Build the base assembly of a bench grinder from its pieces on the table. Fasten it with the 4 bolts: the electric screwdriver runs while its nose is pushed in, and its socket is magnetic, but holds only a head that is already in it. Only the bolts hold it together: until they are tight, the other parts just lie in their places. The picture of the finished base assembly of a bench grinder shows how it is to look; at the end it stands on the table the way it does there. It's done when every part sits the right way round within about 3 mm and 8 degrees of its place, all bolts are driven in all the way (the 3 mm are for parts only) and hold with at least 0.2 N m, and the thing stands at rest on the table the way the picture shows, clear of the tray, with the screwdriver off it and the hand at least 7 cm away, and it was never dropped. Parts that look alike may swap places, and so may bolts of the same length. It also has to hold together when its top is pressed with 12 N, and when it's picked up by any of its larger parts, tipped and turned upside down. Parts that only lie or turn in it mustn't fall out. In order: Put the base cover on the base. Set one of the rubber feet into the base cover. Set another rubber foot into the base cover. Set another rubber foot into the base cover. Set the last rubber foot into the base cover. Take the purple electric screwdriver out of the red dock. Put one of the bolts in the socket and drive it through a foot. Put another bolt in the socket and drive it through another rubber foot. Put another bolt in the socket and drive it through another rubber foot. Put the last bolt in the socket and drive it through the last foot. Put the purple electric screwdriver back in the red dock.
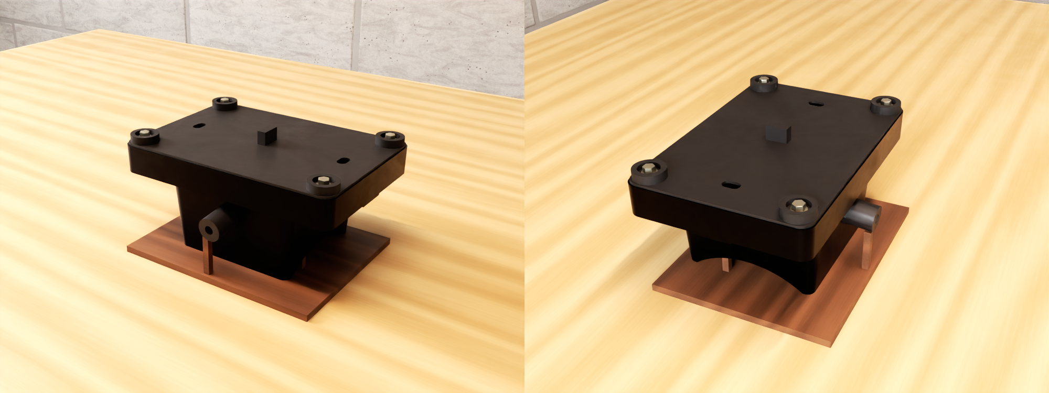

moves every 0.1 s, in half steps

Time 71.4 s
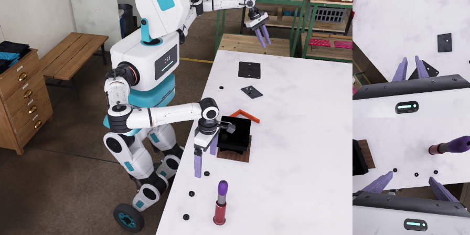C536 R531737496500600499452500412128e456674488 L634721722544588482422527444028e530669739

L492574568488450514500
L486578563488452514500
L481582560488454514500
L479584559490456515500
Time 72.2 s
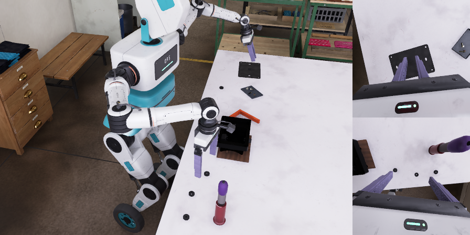C536 R531737496500600499452500412128e456674488 L624757746533594493471503404028e531670739

L475570526496476509500
L483556518498484506500
L490538508
L496520502502498501500
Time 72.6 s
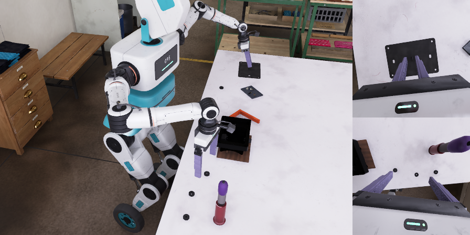C536 R531737496500600499452500412128e456674488 L621768749530595494481500402028e533673739

hold
L501502498500500500500
hold
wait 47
L504506501
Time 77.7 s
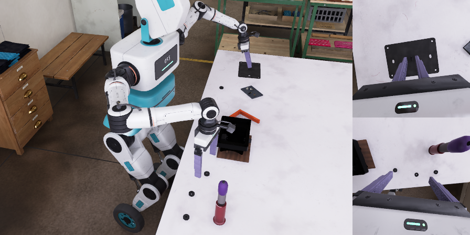C536 R531737496500600499452500412128e456674488 L621769749530595495481501402028e533674739

L507514500498500499500
L506524499
L503526499500498500472
L500518500
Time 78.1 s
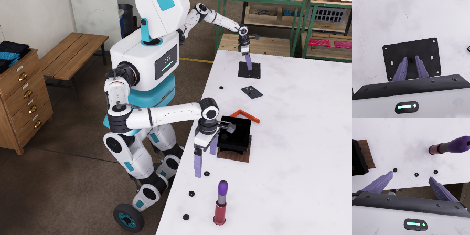C536 R531737496500600499452500412128e456674488 L622774748530595494482500402028e535677738

L500506500500500500500
hold
hold
hold
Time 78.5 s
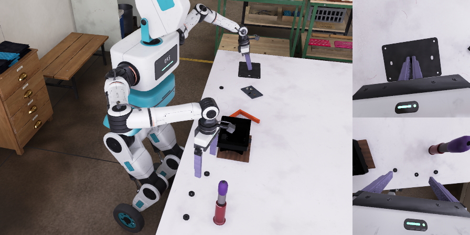C536 R531737496500600499452500412128e456674488 L622774749530595494481500402008e535677738

hold
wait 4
Le504492498
hold
hold
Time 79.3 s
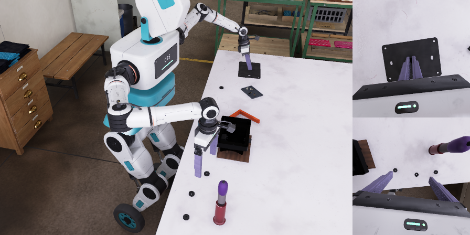C536 R531737496500600499452500412128e456673488 L622774749530595494481500402008e536676738

hold
hold
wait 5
L500486500
L500470500
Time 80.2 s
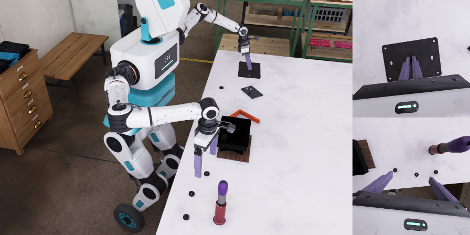C536 R531737496500600499452500412128e456673488 L622773749530595494481500402008e536676738

L501448496
L497432486497500501500
L494434462492498504500
L494446435486498510500
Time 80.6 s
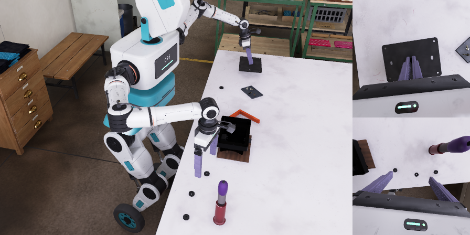C536 R531737496500600499452500412128e456673488 L622761745529595492482497402008e533670739

L491464414484498513500
L487478402484498513500
L486488396484498513500
L488490397484498516500
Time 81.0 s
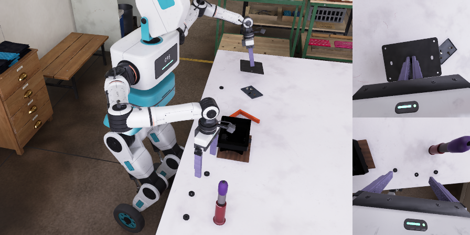C536 R531737496500600499452499412128e456673488 L619756724519596481485484402008e534670738

L487490399484500516500
L484490399485500514500
L483490398488500514500
L483490398491500513500
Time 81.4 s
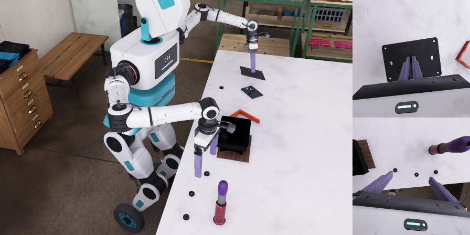C536 R531737496500600499452499412128e456673488 L616754702508596472488473404008e538677737

L484488397491502513500
L483486398491502513500
L481484400491502513500
L480484402491504513500
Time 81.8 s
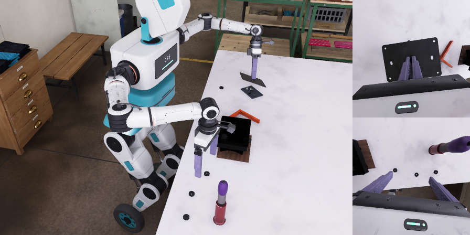C536 R531737496500600499452499412128e456673488 L612752680498594467491467406008e545690733

L477482402494504513500e538544463
L476482404495504511500
L476480404496506509500
L474480404498506511500
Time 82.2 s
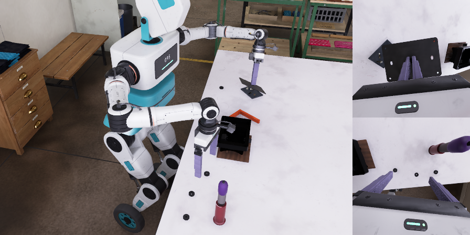C536 R531737496500600499452499412128e456673488 L607749659489593464490463408008e553699724

L472478406498506511500
L473476409499506509500
L472474410502506508500
L470472409503506507500
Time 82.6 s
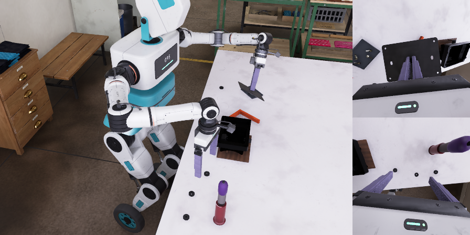C536 R531737496500600499452499412128e456673488 L602744638481592466489463408008e562705710

L467472410504506505500
L466472411505506503500e536486437
L465470413506506502500e534468443
L463468416506506499500
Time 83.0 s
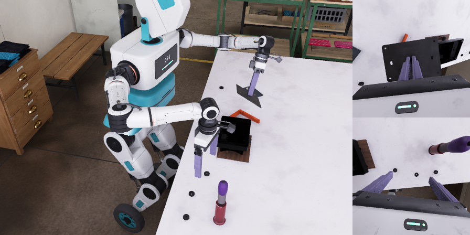C536 R531737496500600499452499412128e456673488 L594738619477593471486468406008e570702696

L460468417507506497500e528466432
L460470417508506496500e527456429
L460470417510506492500e524450427
L459472418511506488500e518452420
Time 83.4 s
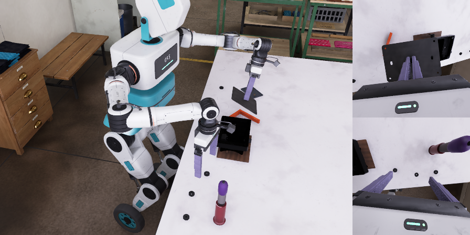C536 R531738496500600499452499412128e456673488 L586732600479596480480476405008e576694680

L458472420511504484500e511448420
L456476423512502479500
L454484422509500472500
L451494423507500468500e490452416
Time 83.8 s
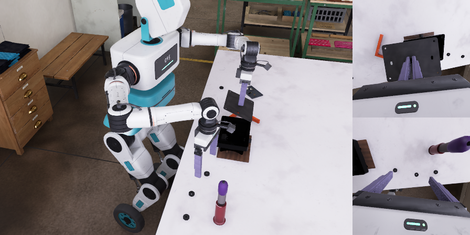C536 R531737496500600499452499412128e456673488 L576728583496599489476488404008e577684662

L451510430505498465500
L455528438503496461500
L464550451500498468500
L474560467499498477500
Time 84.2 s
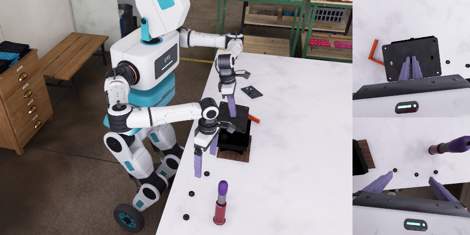C536 R531737496500600499452500412128e456673488 L567734569523597493476498403008e573680645

L484556484497498486500
L491544492
L497528498
L498514499
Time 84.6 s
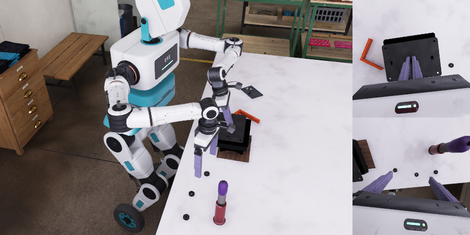C536 R531737496500600499452500412128e456673488 L565745566529595492477499403008e572684642

hold
hold
hold
L500498500501500498500
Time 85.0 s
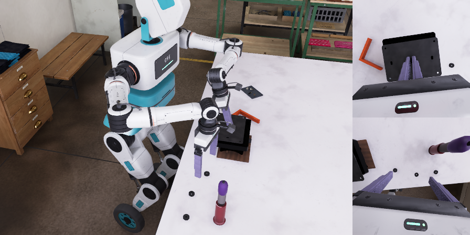C536 R531737496500600499452500412128e456673488 L565746566529595492477499403008e572685642

hold
hold
L499496502
hold
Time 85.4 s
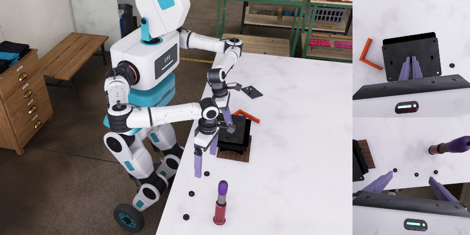C536 R531737496500600499452500412128e456673488 L565746566530595492477499403008e572685642

hold
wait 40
L506500499
L512502496
L518504495
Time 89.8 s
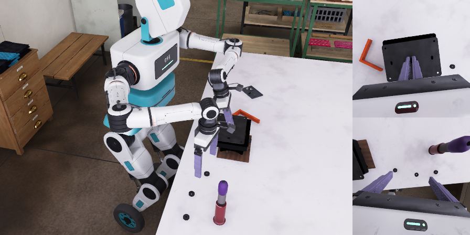C536 R531737496500600499452500412128e456673488 L566747566530595492477499403008e572685642

L518504495
L518506495
L517504497
L511504498
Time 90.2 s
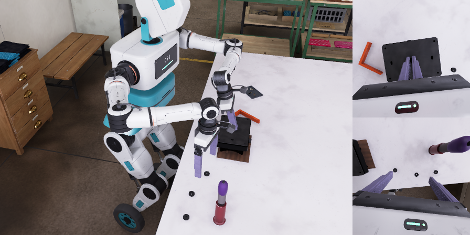C536 R531737496500600499452500412128e456673488 L570748565530595492477499403008e572686642

L503504499
L500504500
L500502500
hold
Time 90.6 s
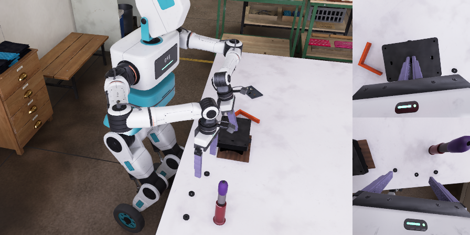C536 R531737496500600499452500412128e456673488 L571749565530595492476500403008e572686642

L500500500500502500500
hold
L500500500500500500500
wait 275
L500502500500500500515
hold
hold
hold
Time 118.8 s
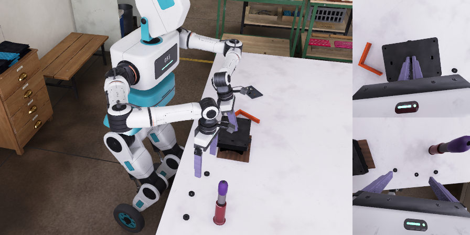C536 R531737496500600499452500412128e456673488 L571749565530595493476500403018e572686642

hold
hold
L500496500
L500482500
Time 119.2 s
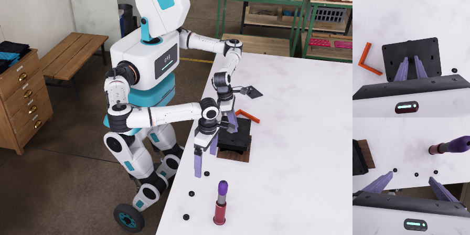C536 R531737496500600499452500412128e456673488 L571749565530595493476500403023e572686642

L499466502
L500456507502500501500
L499454519502502504500
L499468543503504509500
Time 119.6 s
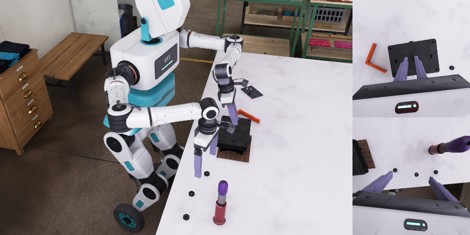C536 R531737496500600499452500412128e456673488 L570740568528596493475500403023e573682643

L500484570505504513500
L499500589509506516500
L498510595509508518504
L498516598508508520500
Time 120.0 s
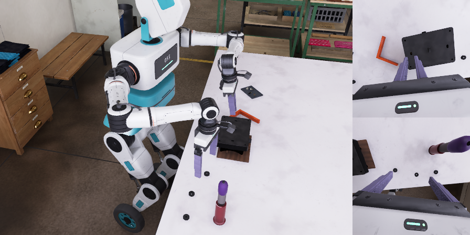C536 R531737496500600499452500412128e456673488 L570740587516599497470502405023e577683659

L499518601509506518500
L497520600511506520500
L498520598511508520504
L498522598511508520500
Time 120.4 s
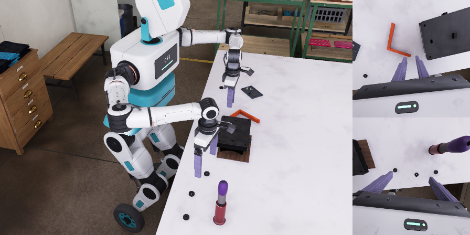C536 R531737496500600499452500412128e456673488 L570744609502600503465503407031e577687679

L497522600509506518500
L498520598509506518500
L500520599509506518504
L498520598509508518500
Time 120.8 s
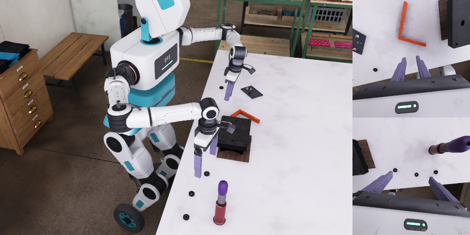C536 R531737496500600499452500412128e456673488 L569749631488599509460503409035e572689697

L498520598509508518500
L498520598511506520500
L498518598511506520504
L500520599509508518500
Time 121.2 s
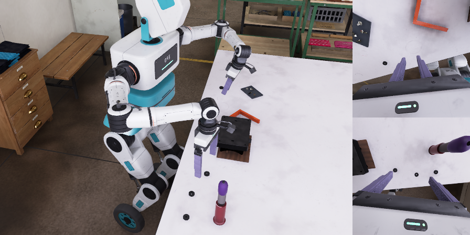C536 R531737496500600499452500412128e456673488 L568753653474595517454503411039e565690712

L499520601509508518500
L499520601509506518500
L500522599509506518500
L501524598510508517500
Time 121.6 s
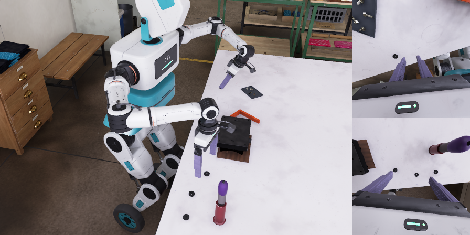C536 R531737496500600499452500412128e456673488 L568758675462589524449501414039e556689722

L500526595509508516500
L500530588507506515500
L500534578508506513500
L499538555506504509500
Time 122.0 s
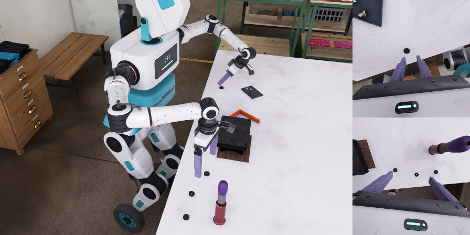C536 R531737496500600499452500412128e456673488 L568765693454583530445500416039e552689727

L499536533504504505500
L500526514
L502514504
L500506500500500500500
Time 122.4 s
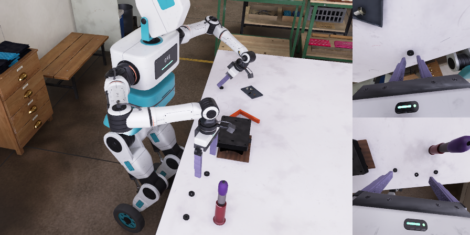C536 R531737496500600499452500412128e456673488 L568770696453582532444500417039e551690727

hold
L501500498
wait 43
L500502500
L500510500
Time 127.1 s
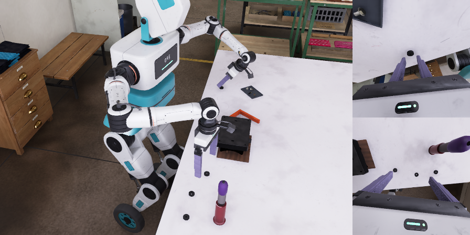C536 R531737496500600499452500412128e456673488 L568770696453582532444500417039e552691727

L500516500
L500518500
L500514500500500500482
L500508500
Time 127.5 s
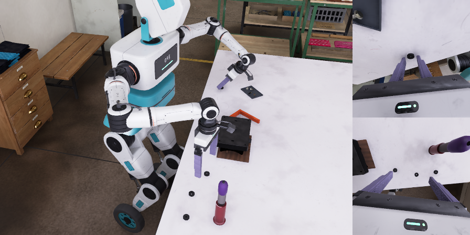C536 R531737496500600499452500412128e456673488 L568773696452582532444500417039e552692726

hold
hold
hold
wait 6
Le497508501
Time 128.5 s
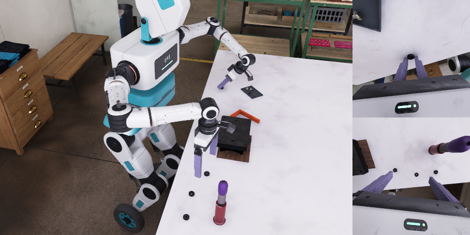C536 R531737496500600499452500412128e456673488 L568774696453582532444500417025e552692726

hold
hold
hold
hold
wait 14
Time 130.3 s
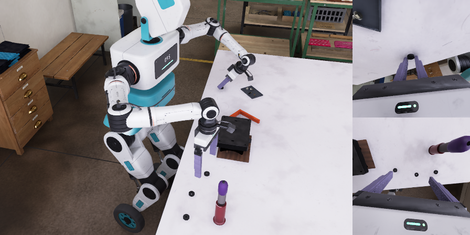C536 R531737496500600499452500412128e456673488 L568774696453582532444500417025e552693726

R503498509504502501500 L500492500
R510496528511506498500 L500476500
R518496551521512498488 L502460494497500501500
R525496573532516495500 L501450484493502503500
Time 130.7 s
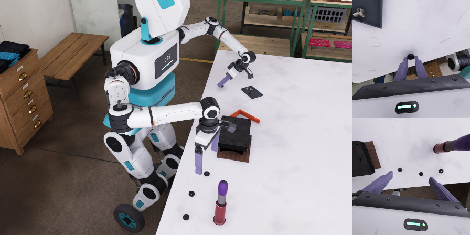C536 R533737502502600508448508415128e457674488 L568769695453583531444499417025e551691727

R531494592542520495466 L502456462485506507500
R535488604548522494500 L502470433474512514500
R538486606551524493460 L503484410464516517500
R538484606553524493465e498524499 L503494397457516517500
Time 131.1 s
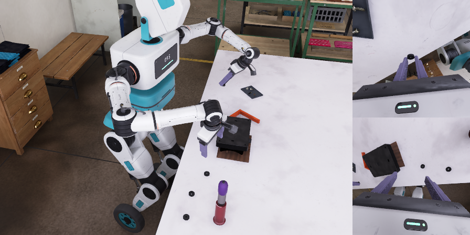C536 R540735524509591540436536432089e459679488 L569762682448583520438479424025e555692724

R538482606553524493467 L499496392454516514500e527516468
R540480605553526493500 L499494392454516514500
R540480605553526493485 L497492391452516513500
R538482604552526492500 L496490393452514513500
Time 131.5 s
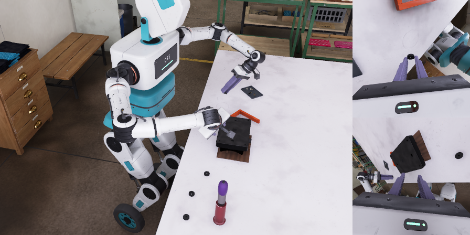C536 R549731547523568569428560465040e459685488 L568760658440580498434449445025e561697716

R538480604552524492500 L495486395450514512500
R540480600549524492500 L494482396449514511500
R541484596543522493500 L494476396449512511500
R539488592539518493500e520548514 L494470396447510510500
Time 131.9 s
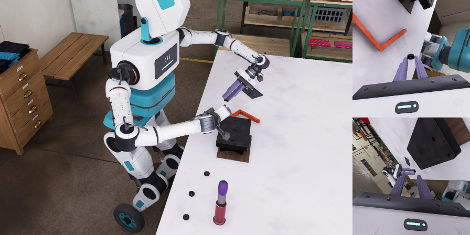C536 R557727569539540583428570501040e460696489 L567756635432569477435428476025e565702708

R536496578531514494500 L494464396448510508500
R529502561517508497500 L493456398446508509500
R521504541508504498500 L493450401446506509500
R511502522 L496446407444504508500
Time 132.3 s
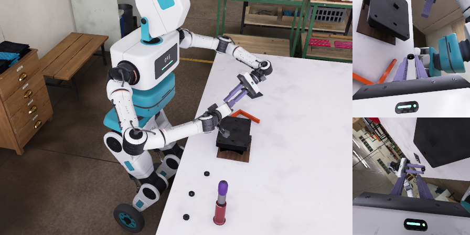C536 R564726583546526585430570516040e465703492 L566747613425551457439421512025e567708698

R506502509 L498442414444504508500
L502440423448502508500
L501446438457500507500
L501456452465498505500
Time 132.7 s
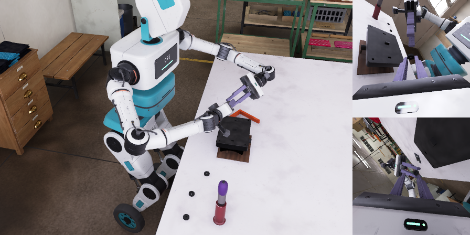C536 R565726584546525585430570517040e466703493 L566734596422527444444429543025e568714689

L503468468476498503500
L503484485487498501500
hold
hold
